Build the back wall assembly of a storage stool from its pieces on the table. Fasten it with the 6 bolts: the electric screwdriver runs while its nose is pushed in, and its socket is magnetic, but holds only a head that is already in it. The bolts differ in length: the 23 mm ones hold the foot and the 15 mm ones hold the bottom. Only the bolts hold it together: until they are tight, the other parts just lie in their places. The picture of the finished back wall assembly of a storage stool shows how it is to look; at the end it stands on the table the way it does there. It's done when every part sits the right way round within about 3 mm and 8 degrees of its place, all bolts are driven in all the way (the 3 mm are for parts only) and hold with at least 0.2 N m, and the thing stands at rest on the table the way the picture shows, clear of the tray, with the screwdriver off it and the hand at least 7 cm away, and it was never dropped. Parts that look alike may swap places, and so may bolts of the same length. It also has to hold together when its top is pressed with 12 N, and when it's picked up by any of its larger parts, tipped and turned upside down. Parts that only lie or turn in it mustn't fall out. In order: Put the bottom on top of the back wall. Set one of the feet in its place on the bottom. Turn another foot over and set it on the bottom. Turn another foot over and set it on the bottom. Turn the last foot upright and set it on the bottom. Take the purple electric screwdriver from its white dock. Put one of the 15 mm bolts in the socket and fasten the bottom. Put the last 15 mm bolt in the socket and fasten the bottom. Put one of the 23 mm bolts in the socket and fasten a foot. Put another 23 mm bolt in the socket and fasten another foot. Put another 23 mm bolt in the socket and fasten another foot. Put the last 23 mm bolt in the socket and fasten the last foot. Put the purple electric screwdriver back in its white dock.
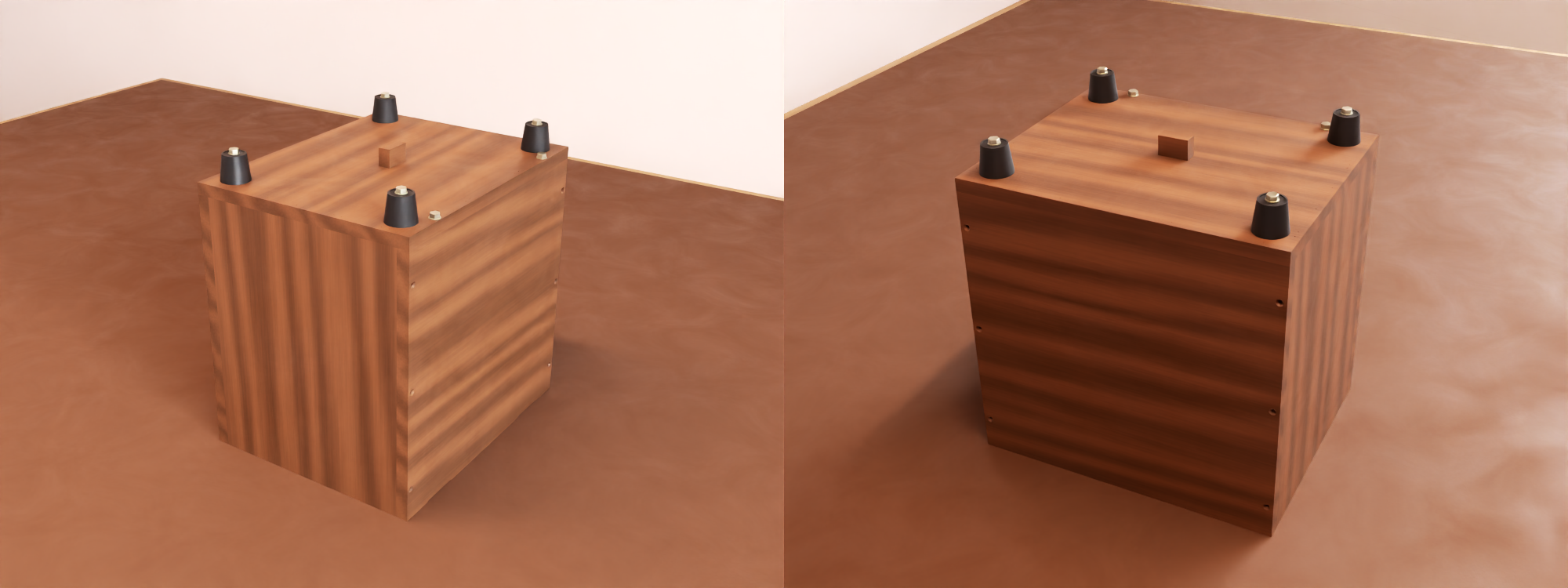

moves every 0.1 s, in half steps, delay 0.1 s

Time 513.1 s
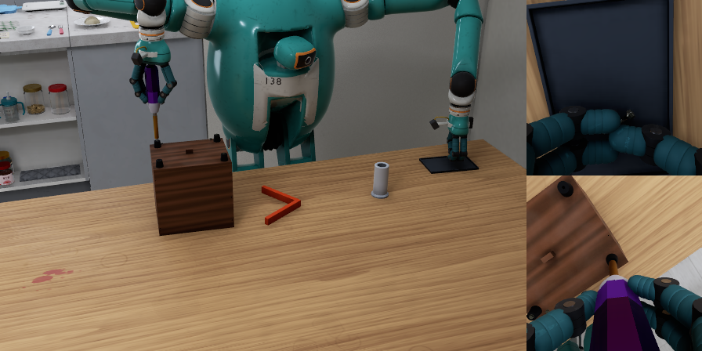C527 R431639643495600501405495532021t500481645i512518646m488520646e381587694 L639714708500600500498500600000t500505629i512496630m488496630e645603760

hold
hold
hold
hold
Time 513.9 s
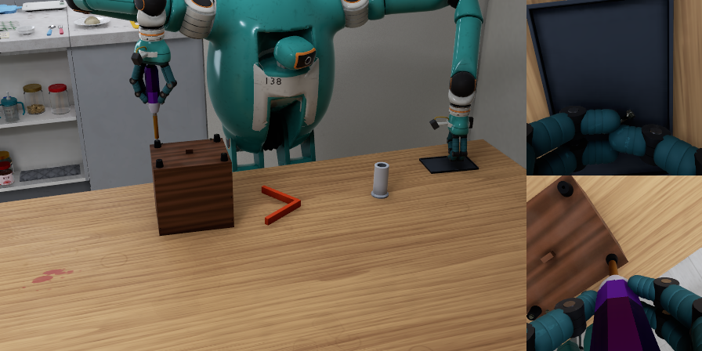C527 R431639643495600501405495532021t500481645i512518646m488520646e381587694 L639714708500600500498500600000t500505629i512496630m488496630e645603760

R498502502
R498498500
R500498500
R500498502
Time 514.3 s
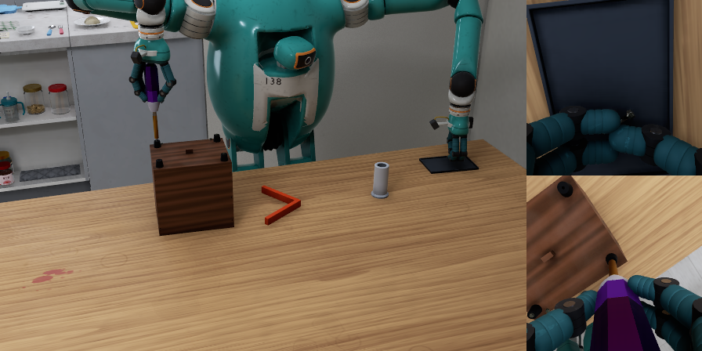C527 R430638643495600501405495532021t500481645i512518646m488520646e381587695 L639714708500600500498500600000t500505629i512496630m488496630e645603760

hold
hold
hold
R500500500
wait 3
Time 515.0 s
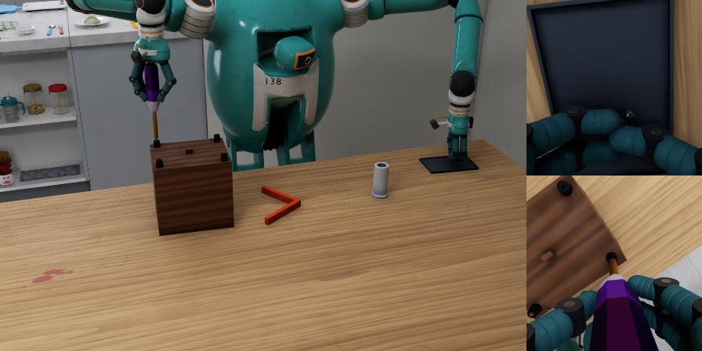C527 R430638643495600502405495532021t500481645i512518646m488520646e381587695 L639714708501600500498500600000t500505629i512496630m488496630e645603760

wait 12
R500498500
R500494500
R500492500
R500490500
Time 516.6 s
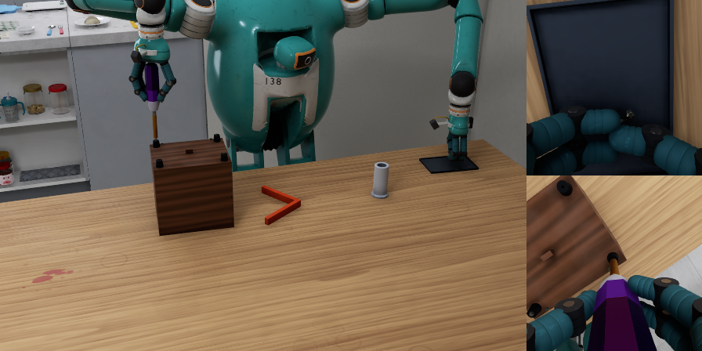C527 R430637643495600502405495532021t500481645i512518646m488520646e381587695 L639714708501600500498500600000t500505629i512496630m488496630e645603760

hold
hold
hold
hold
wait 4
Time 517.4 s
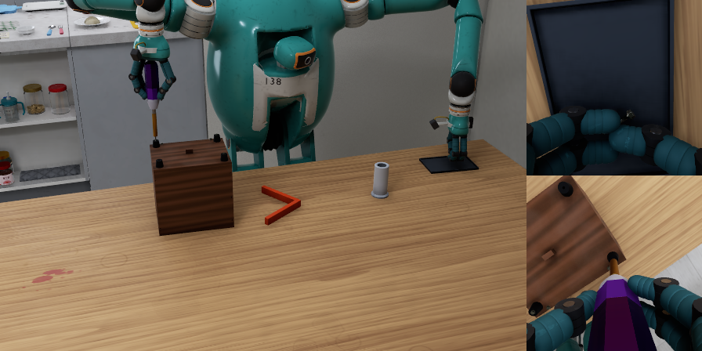C527 R430636643495600502405495532021t500481645i512518646m488520646e381587694 L639714708501600500498500600000t500505629i512496630m488496630e645603760

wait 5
R502500498
R502502498
R500506500t500527487
R500508500
R500510500
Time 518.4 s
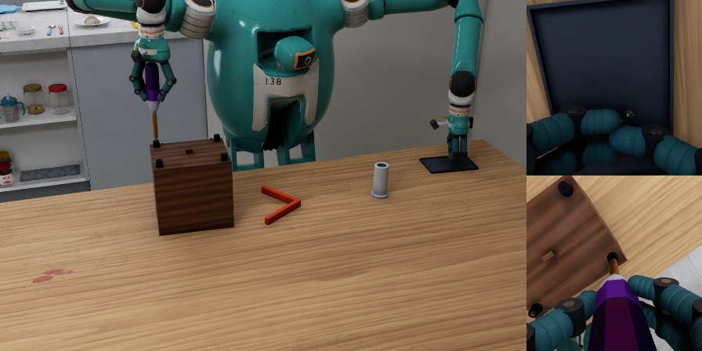C527 R431638643495600502405495532021t500481645i512518646m488520646e381587694 L639714708501600500498500600000t500505629i512496630m488496630e645603760

R500510500
R500512502
R500512502
hold
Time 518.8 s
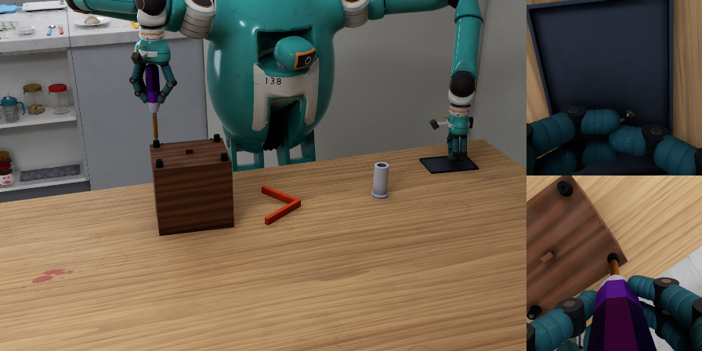C527 R431639643495600501405495532021t500481645i512518646m488520646e381587694 L639714708500600500498500600000t500505629i512496630m488496630e645603760

R498508500
Ri500480492
hold
R500508502
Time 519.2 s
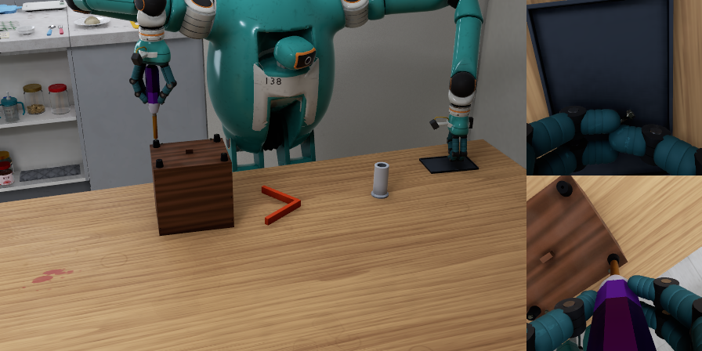C527 R431639643495600501405495532021t500481645i512518646m488520646e381587694 L639714708500600500498500600000t500505629i512496630m488496630e645603760

hold
hold
R498508500
hold
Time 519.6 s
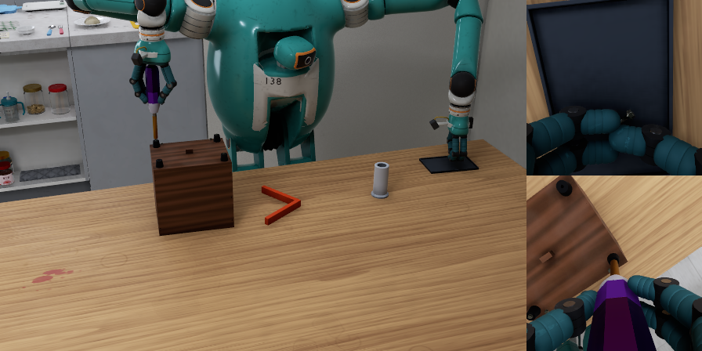C527 R431639643495600501405495532021t500481645i512518646m488520646e381587694 L639714708500600500498500600000t500505629i512496630m488496630e645603760

hold
R500508502
hold
R500508500
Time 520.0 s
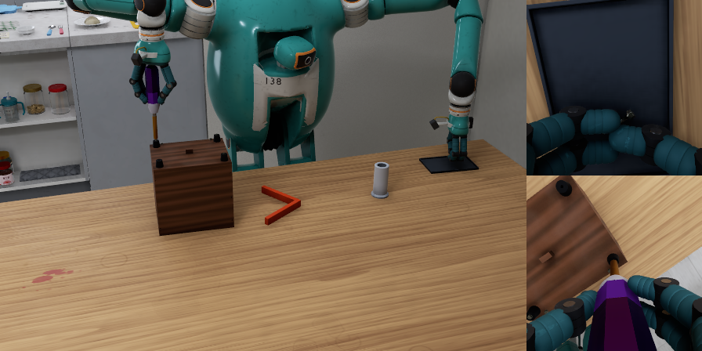C527 R430639643495600501405495532021t500481645i512518646m488520646e381587695 L639714708500600500498500600000t500505629i512496630m488496630e645603760

hold
hold
hold
hold
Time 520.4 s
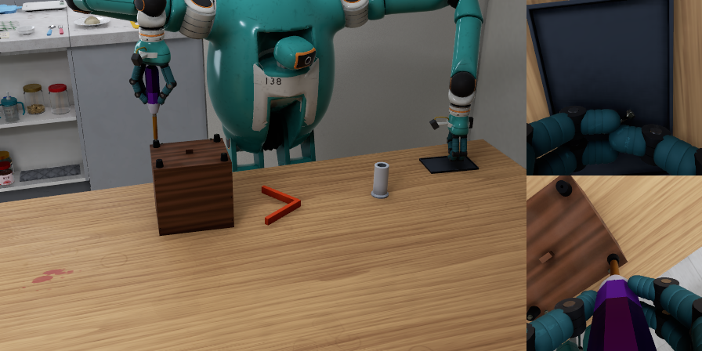C527 R430639643495600501405495532021t500481645i512518646m488520646e381587694 L639714708500600500498500600000t500505629i512496630m488496630e645603760

hold
hold
hold
hold
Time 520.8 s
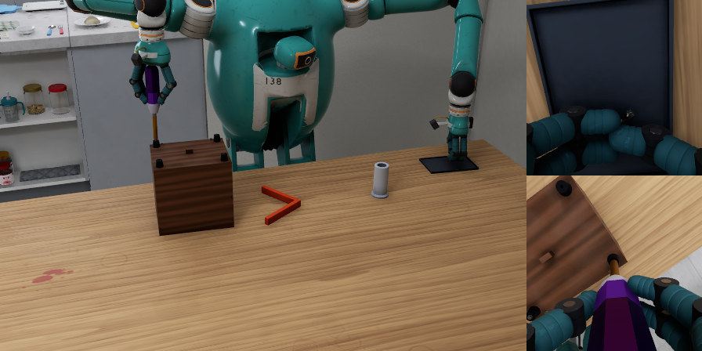C527 R431639643495600501405495532021t500481645i512518646m488520646e381587694 L639714708500600500498500600000t500505629i512496630m488496630e645603760

hold
hold
hold
L498498498
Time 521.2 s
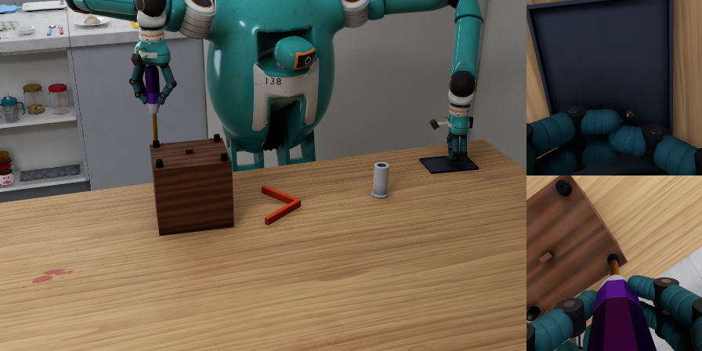C527 R430639643495600501405495532021t500481645i512518646m488520646e381587694 L639714708500600500498500600000t500505629i512496630m488496630e645603760

L492492497500498502500
R500508500 L481482491499494504500
Rm500477491 L466474483499490508500
R500510502 L449468477499486510500
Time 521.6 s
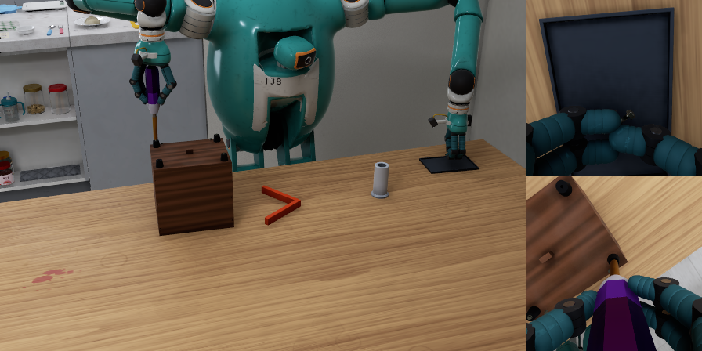C527 R431639643495600501405495532021t500481645i512518646m488520646e381588694 L636711707498600500495500600000t500505629i512496630m488496630e645602760

L434464469498482512500
L423462461498482514500
R498508500 L415464460498482514500e500496472
L409464457498482514500
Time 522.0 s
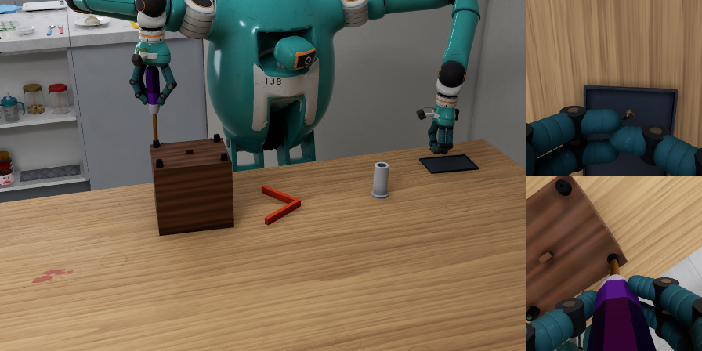C527 R431640643495600501405495532021t500481645i512518646m488520646e381587695 L621703699489599497482501598000t500505629i512496630m488496630e645601759

R500508500 L407468459500482514500
Rt500527486m500478491 L407462455498480514500
L405470459500482514500
R500510500 L405470457500482514500
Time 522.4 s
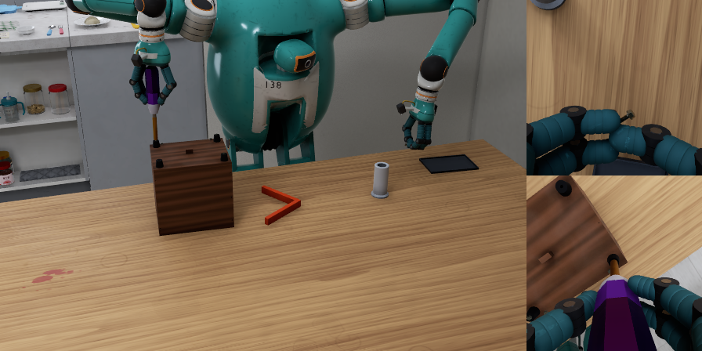C527 R430640643495600501405495532020t500481645i512518646m488520646e381588694 L600696690480598494468499595000t500505629i512496630m488496630e645601751

L407470457502482514500e486506443
L407468457502482514500
Rt500527487 L409466455502482514500
R500514500 L408474461504482517500
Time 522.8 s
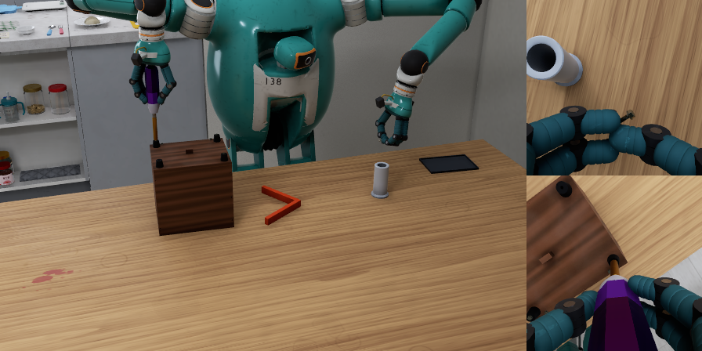C527 R430640643495600501405495532020t500481645i512518646m488520646e381587695 L579689681471595492456494589000t500505629i512496630m488496630e642603739

L411466455502482516500
R500508500 L411468457502482514500e474502438
L411470459502482514500
L409472459504484515500
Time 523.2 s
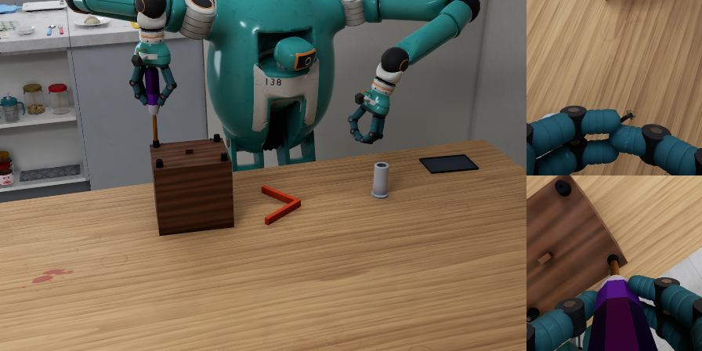C527 R430640643495600502405494532020t500482645i512518646m488520646e381588694 L559682672462592489445487582000t500505629i512496630m488496630e637605725

L407472459504484515500
L407474459504484517500
R500510500 L409474459504484517500e455504443
L409474457506484515500
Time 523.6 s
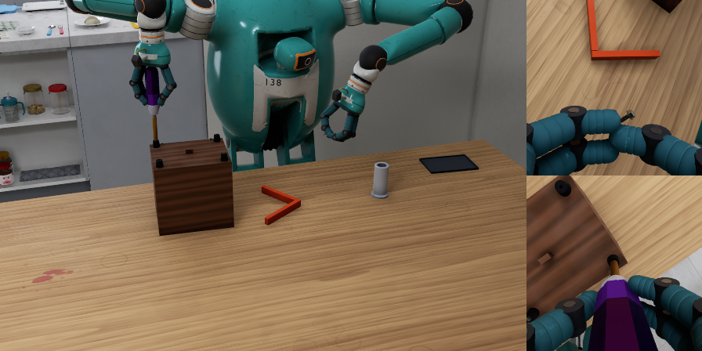C527 R430640643495600501405494532020t500481645i512518646m488520646e381588694 L539676663452587487437477574000t500505629i512496630m488496630e629608711

L407474455506484515500
L407474455506484517500
L407472455506484517500
R500508502 L407470457506484515500
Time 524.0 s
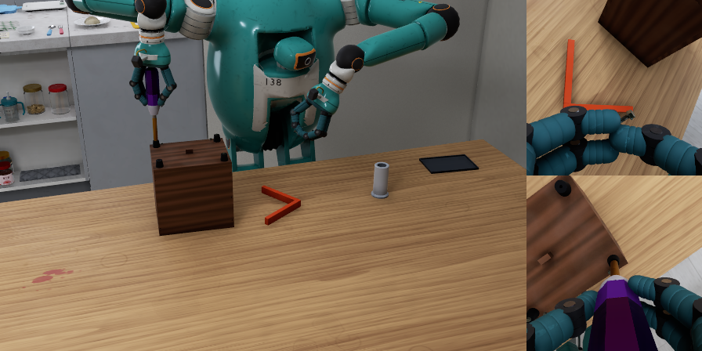C527 R430640643495600502405494532020t500481645i512518646m488520646e381588694 L518670653444582485432466565000t500505629i512496630m488496630e617609699

L407472457506484515500
L411472459506484517500e437500461
L416476462506486517500
R500508502 L430482466506488513500
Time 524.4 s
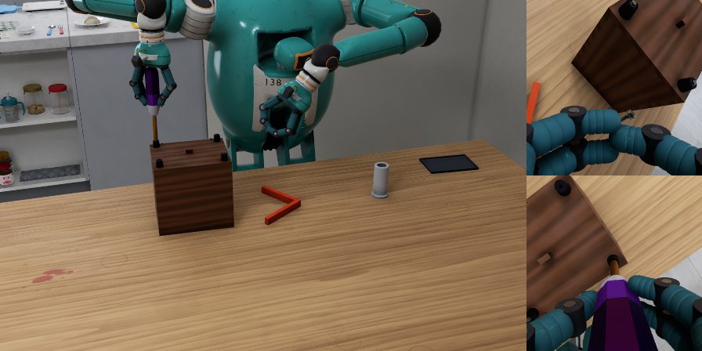C527 R430641643495600501405494532020t500481645i512518646m488520646e381588694 L498664644437575482430454555000t500505628i512496630m488496630e603610689

L447486472507490511500
L466492483505492509500
L483498492
L493500495500498502500
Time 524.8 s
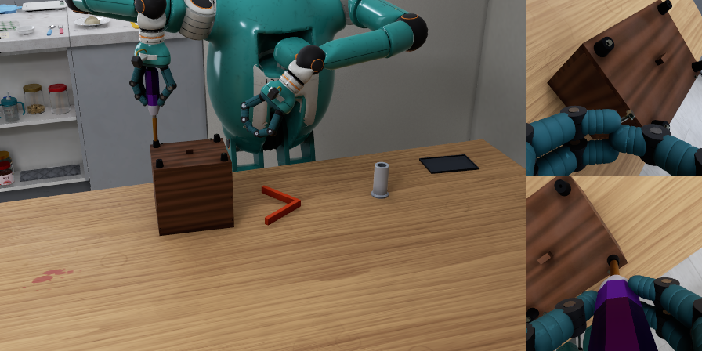C527 R430641643495600501405495532020t500481645i512518646m488520646e381588695 L487661639433572481430447548000t500505628i512496630m488496630e593612685

hold
hold
Rm500477491
R500508500
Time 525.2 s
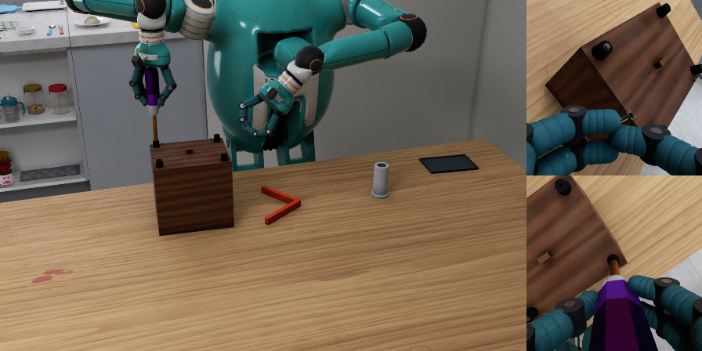C527 R430641643495600501405495531021t500482645i512518646m488520646e381588695 L487661639432571481430446548000t500505628i512496630m488496630e592612684

hold
hold
hold
hold
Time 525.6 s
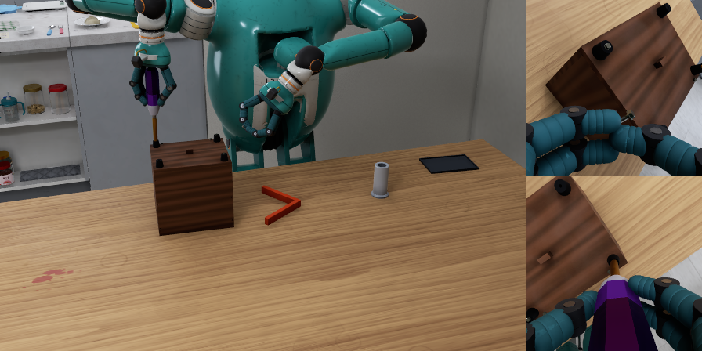C527 R430641643495600501405495532021t500482645i512518646m488520646e381588695 L487661639432571481430446548000t500505628i512496630m488496630e593612685

hold
hold
hold
hold
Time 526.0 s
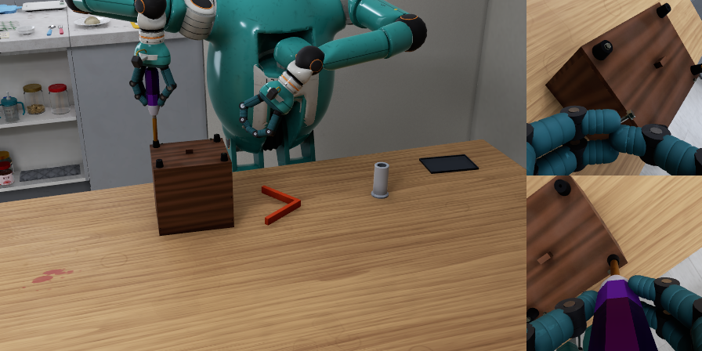C527 R430641643495600501405495532021t500482645i512518646m488520646e381588695 L487661639432571481430446548000t500505628i512496630m488496630e593612685

hold
hold
hold
hold
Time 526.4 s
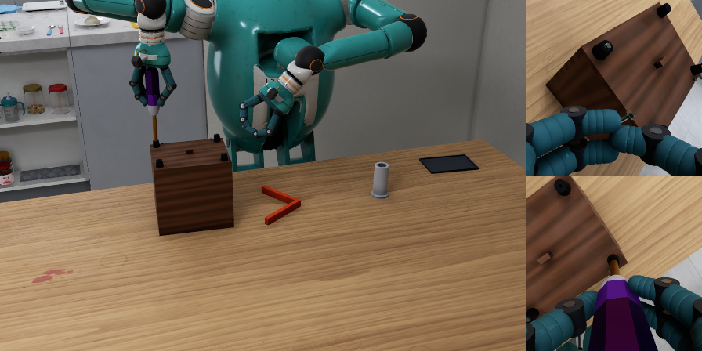C527 R430641643495600501405495532021t500482645i512518646m488520646e381588695 L487661639432571481430446548000t500505628i512496630m488496630e593612685

hold
hold
hold
hold
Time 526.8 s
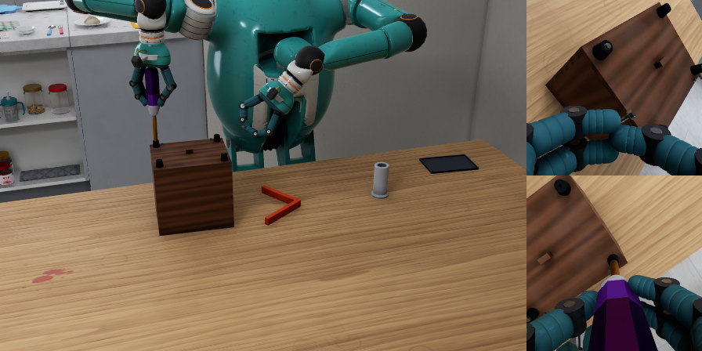C527 R430641643495600501405495532021t500482645i512518646m488520646e381588695 L487661639432571481430447548000t500505628i512496630m488496630e593612685

hold
hold
hold
hold
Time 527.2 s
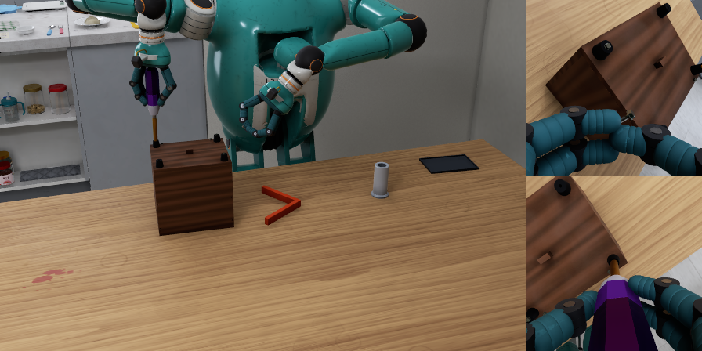C527 R430641643495600501405495532021t500482645i512518646m488520646e381588695 L487661639432571481430446548000t500505628i512496630m488496630e593612685

hold
hold
hold
hold
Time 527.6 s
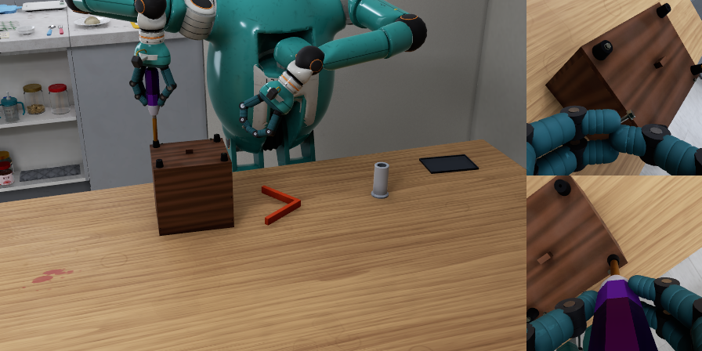C527 R430641643495600501405495532021t500482645i512518646m488520646e381588695 L487661639432571481430446548000t500505628i512496630m488496630e593612685

hold
hold
Rt500526487
hold
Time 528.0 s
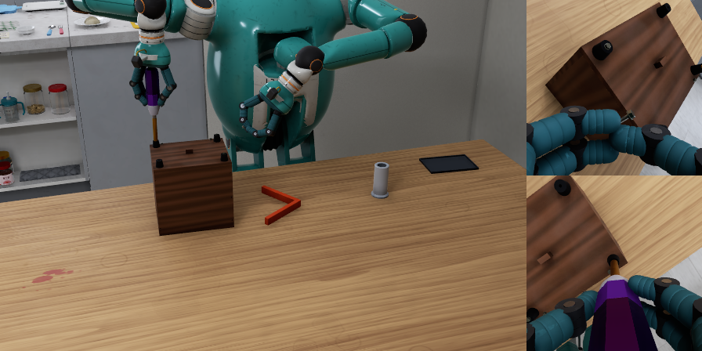C527 R430641643495600501405495532021t500482645i512518646m488520646e381588695 L487661639432571481430446548000t500505628i512496630m488496630e593612685

hold
hold
hold
hold
hold
hold
Ri500479491
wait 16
R500506500
R500502500
R500494500
R500488500
R500480500500500498500
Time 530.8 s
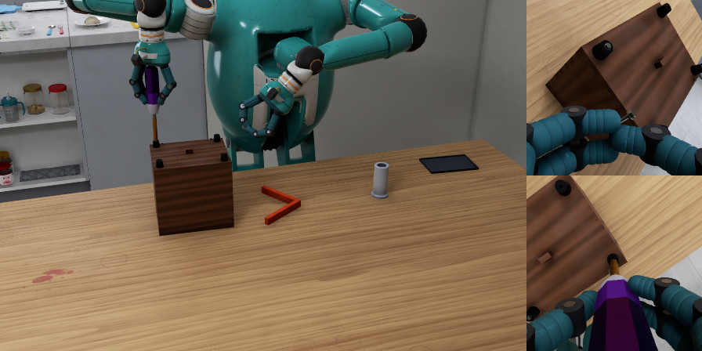C527 R430640643495600502405494532021t500481645i512518646m488520646e381588694 L487661639432571481430446548000t500505628i512496630m488496630e593612684

R502468498501498496500
R506466497501494490500
R513470492505488480500
R522472485506482471500
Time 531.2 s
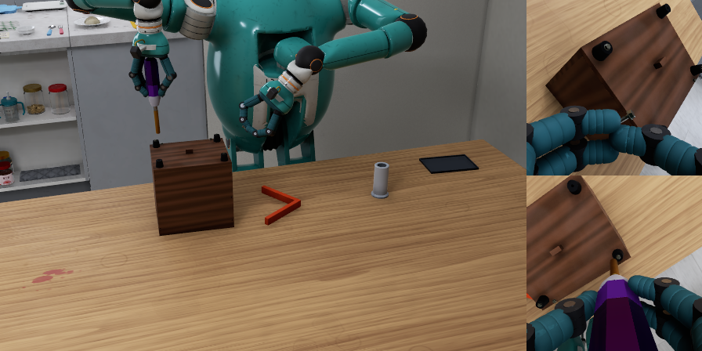C527 R432634642501600503404500529021t500481645i512518646m488520646e381587695 L487661639432571481430447548000t500505628i512496630m488496630e593612684

R535476479505476462500
R548480472504474456500
R555484469502474454500
R557488468501474452500
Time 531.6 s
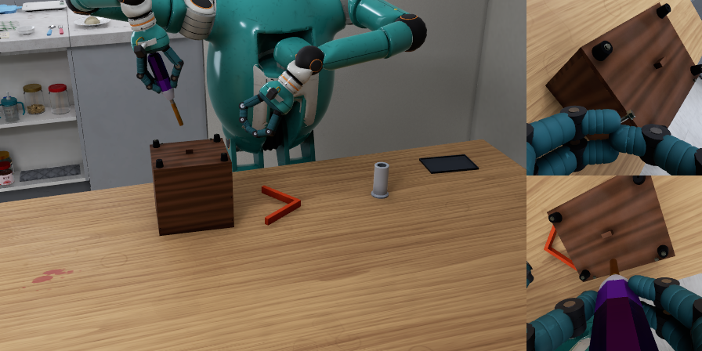C527 R441629637529595509405528512021t500481645i512518646m488520646e382588693 L487661639432571481430447548000t500505628i512496630m488496630e593612685

R555490467499474451500e511514475
R551496471496476455500 Le500500502
R541496477495482461500
R530512484500486472500
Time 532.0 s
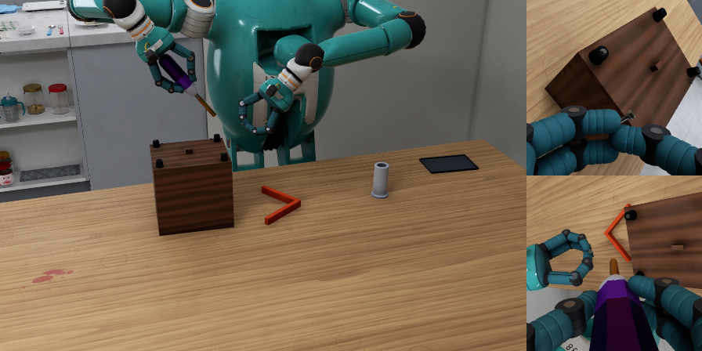C527 R453627631558580515419559494021t500482645i512518646m488521646e384591687 L487661639432571481430446548000t500505628i512496630m488496630e592610686

R517488490495492479500
R506498497497496490500
hold
R500500500
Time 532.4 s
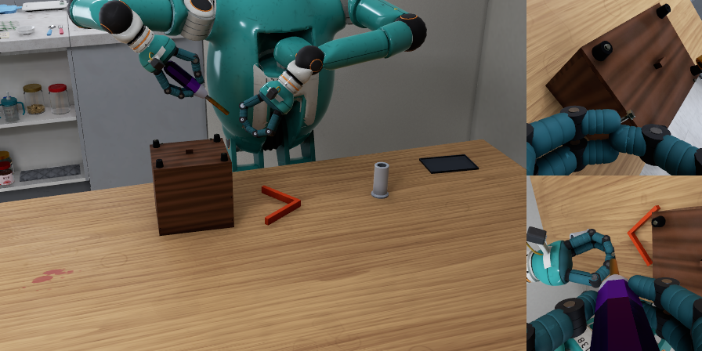C527 R457627629567572518428569489021t500482645i512518646m488521646e385595685 L487661639432571481430447548000t500505628i512496630m488496630e592612685

R500500500500500500500
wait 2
R500498500
R500498500
hold
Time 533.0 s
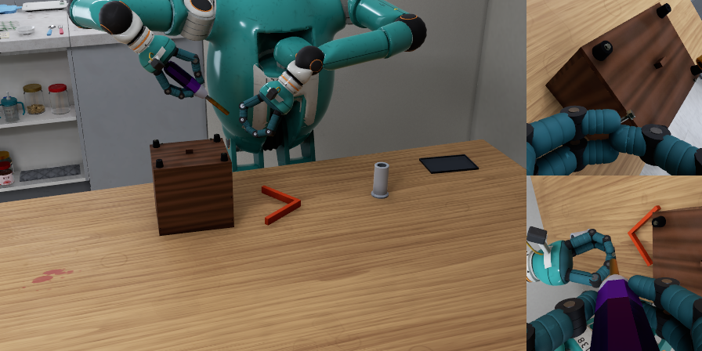C527 R457627629567572518428569489021t500482645i512518646m488521646e385595685 L487661639432571481430447548000t500505628i512496630m488496630e592612685

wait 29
Rm500476491
hold
hold
R504502501494494499500
R510508503486486498500e500496500
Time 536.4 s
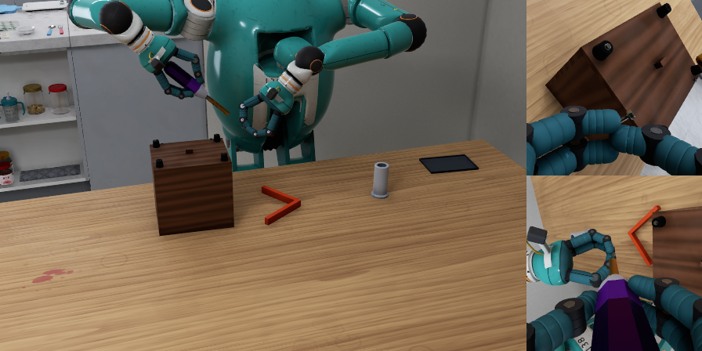C527 R457627629567572518428569489021t500482645i512518646m488521646e385595685 L487661639432571481430446548000t500505628i512496630m488496630e592612685

R517518506478476495500
R523524509469468494500
R527524510467466493500t500526488
R523524509473472494500
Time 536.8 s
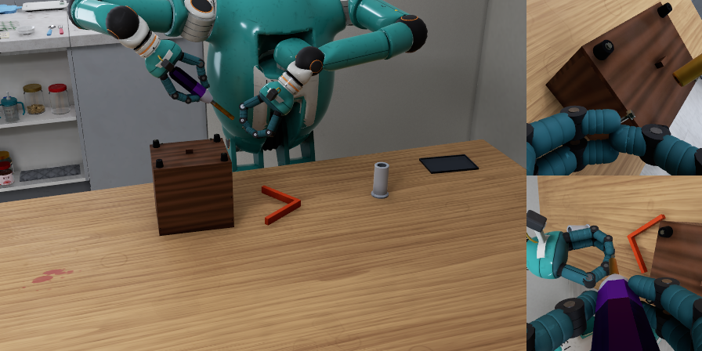C527 R460631630566573517434567466021t500482645i512518646m488521647e385596684 L487661639432571481430446548000t500505628i512496630m488496630e593612684

R517518506482482496500m500476490
R510508503492492497500
L500498500
hold
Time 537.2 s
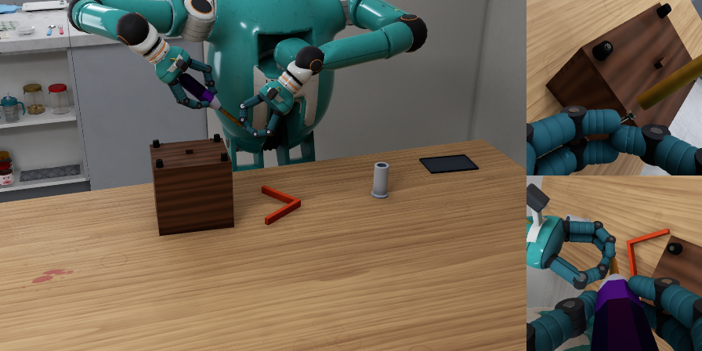C527 R464635631566573516443563447021t500482645i512518646m488521646e385597684 L487661639432571481430446548000t500505628i512496630m488496630e593612684

hold
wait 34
R500500502
R499500504
R501502506
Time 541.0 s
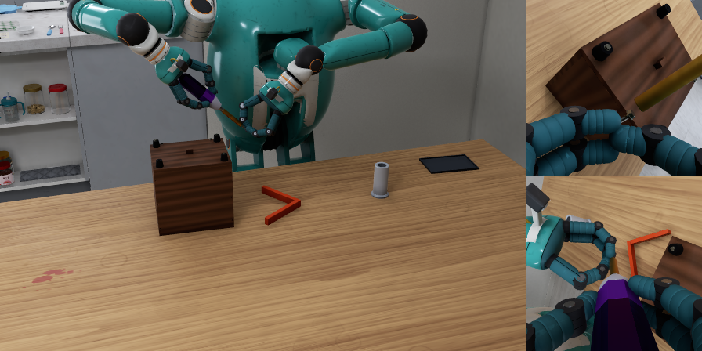C527 R464635632566573516443563447021t500482645i512518646m488521646e385597684 L487661639432571481430446548000t500505628i512496630m488496630e593612684

R501502504
R502502502
R504502501t500525488
R504502501
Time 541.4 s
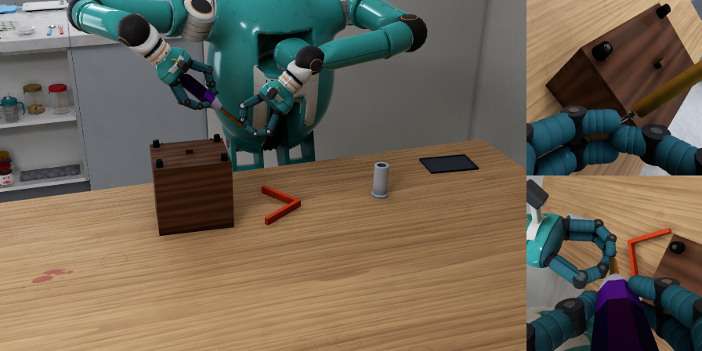C527 R465636633566573516443563447021t500482645i512518646m488521646e384597685 L487661639432571481430446548000t500505628i512496630m488496630e593612684

hold
R502500500498498502500
R502498498494490501500
R502496498488482498500
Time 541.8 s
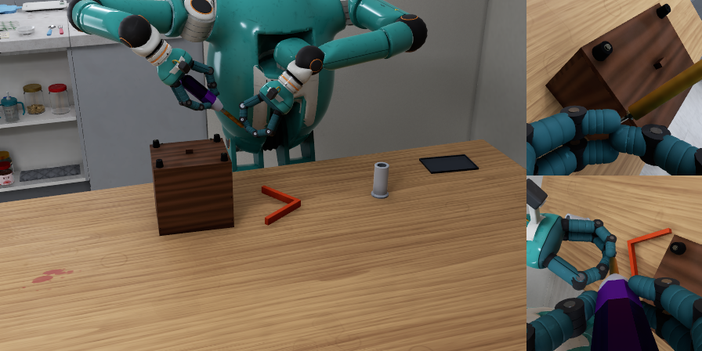C527 R465636633566574516443563447021t500481645i512518646m488521646e384597684 L487661639432571481430446548000t500505628i512496630m488496630e593612684

R502498498482478496500
R500498500482482496500
R500498502500500500500
R500498500518518504500
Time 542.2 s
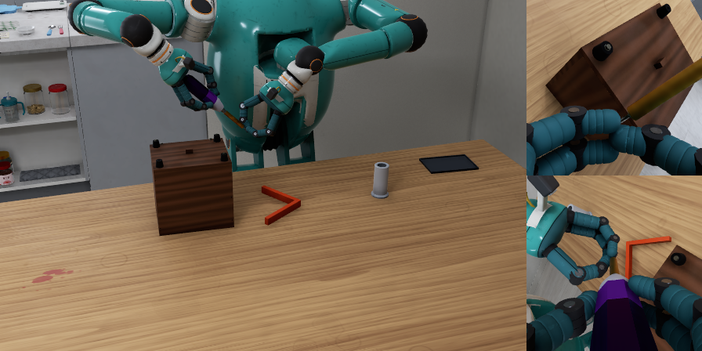C527 R466636632565574517453557433021t500481645i512518646m488521646e385598683 L487661639432571481430446548000t500505628i512496630m488496630e593612684

R500498498525526508500
R500498498527528508500m500475489
R500498500527528508500
R500500500523524507500
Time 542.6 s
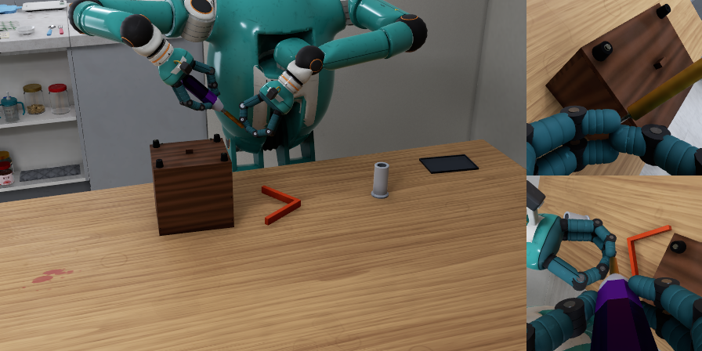C527 R466636632565574518440564452021t500481645i512518646m488521646e385598682 L487661639432571481430446548000t500505628i512496630m488496630e593612684

R502500500516516504500
R500498500508508501500
R498498500502502500500
R496496499496496499500
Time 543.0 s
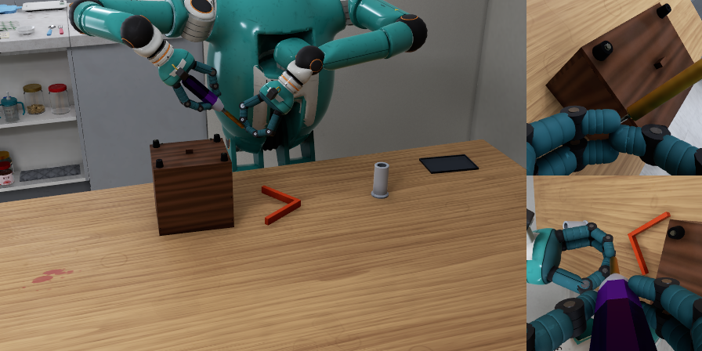C527 R466636632565574519433567468021t500481645i512518646m488520646e386598682 L487661639432571481430446548000t500505628i512496630m488496630e593612684

hold
hold
hold
hold
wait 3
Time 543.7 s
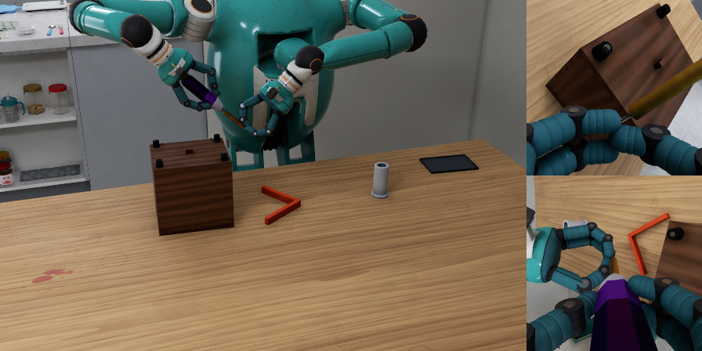C527 R465636632565574519434567466021t500481645i512518646m488520646e386598682 L487661639432571481430446548000t500505628i512496630m488496630e593612684

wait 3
R498496500
R496494497502500500500
R497492495502500502500
R497490495504498503500
R496492497502498502500
